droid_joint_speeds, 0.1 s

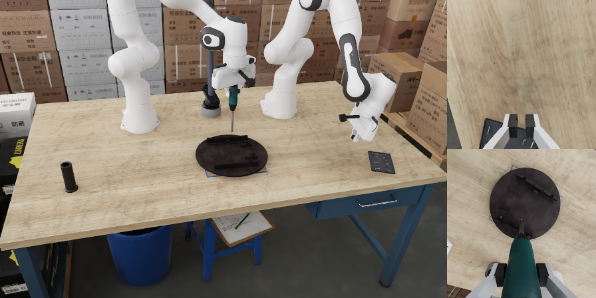R joints 41 -12 10 139 -1 51 26, 357 1 291, 6 0 -100, 42 -91 2, 36. L joints -11 15 -10 138 32 39 28, 502 508 102, 0 -31 -95, -97 22 -8, 9. Camera 1710 -426 961, -80 23 -56, 26 97 4

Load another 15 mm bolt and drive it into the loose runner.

[0.13, -0.59, -0.23, 0.64, 0.16, 0.03, -1.06, 0.67, -0.05, 0.42, -0.19, -0.35, -0.48, -0.32, -0.19, 0.88]
